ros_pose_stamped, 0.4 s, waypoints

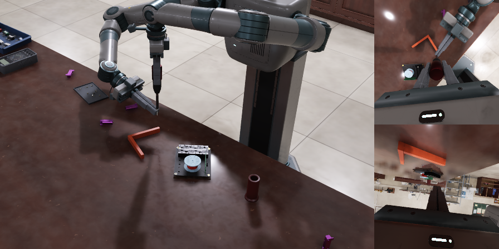R 543 -141 104, -3 95 -32, -100 -3 0, 2. L 543 -128 255, 0 0 -100, -73 -69 0, 37. Base. Camera 1709 943 1217, -63 -50 -60, -63 77 2
right_pose: {position: {x: 0.5433, y: -0.1412, z: 0.1039}, orientation: {x: -0.581, y: 0.566, z: 0.420, w: 0.407}}
right_gripper: {position: 0.0016}
left_pose: {position: {x: 0.5426, y: -0.1280, z: 0.2547}, orientation: {x: 0.918, y: -0.397, z: 0.000, w: 0.001}}
left_gripper: {position: 0.0375}
base: {forward: 0.0000, left: 0.0000, turn_left: 0.000}

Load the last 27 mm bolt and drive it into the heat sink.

right_pose: {position: {x: 0.5428, y: -0.1410, z: 0.1089}, orientation: {x: -0.581, y: 0.565, z: 0.421, w: 0.407}}
right_gripper: {position: 0.0002}
left_pose: {position: {x: 0.5425, y: -0.1281, z: 0.2556}, orientation: {x: 0.918, y: -0.397, z: 0.000, w: 0.001}}
left_gripper: {position: 0.0275}
base: {forward: 0.0000, left: -0.0001, turn_left: 0.000}
